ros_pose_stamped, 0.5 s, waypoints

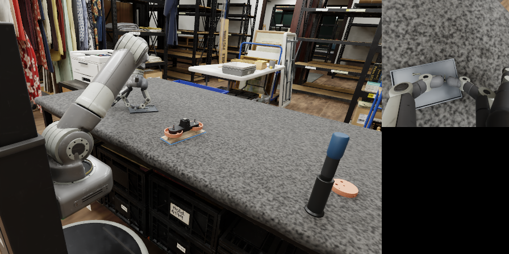R 532 237 14, -33 -23 -92, -69 73 7, 6, tips 0 -16 158, 30 125 157, 0 13 160, -30 124 157. Base. Camera -236 -680 427, 75 53 -40, 60 -80 7
pose: {position: {x: 0.5318, y: 0.2374, z: 0.0137}, orientation: {x: 0.368, y: -0.907, z: 0.043, w: 0.201}}
gripper: {position: 0.0057}
thumb: {thumb_x: 0.0000, thumb_y: -0.0159, thumb_z: 0.1578}
index: {index_x: 0.0303, index_y: 0.1248, index_z: 0.1567}
middle: {middle_x: 0.0000, middle_y: 0.0130, middle_z: 0.1601}
ring: {ring_x: -0.0303, ring_y: 0.1242, ring_z: 0.1569}
base: {forward: 0.0000, left: 0.0000, turn_left: 0.000}

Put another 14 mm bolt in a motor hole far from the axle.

pose: {position: {x: 0.5309, y: 0.2360, z: 0.0094}, orientation: {x: 0.369, y: -0.906, z: 0.043, w: 0.201}}
gripper: {position: 0.0061}
thumb: {thumb_x: 0.0000, thumb_y: -0.0152, thumb_z: 0.1587}
index: {index_x: 0.0303, index_y: 0.1258, index_z: 0.1565}
middle: {middle_x: 0.0000, middle_y: 0.0134, middle_z: 0.1604}
ring: {ring_x: -0.0303, ring_y: 0.1250, ring_z: 0.1563}
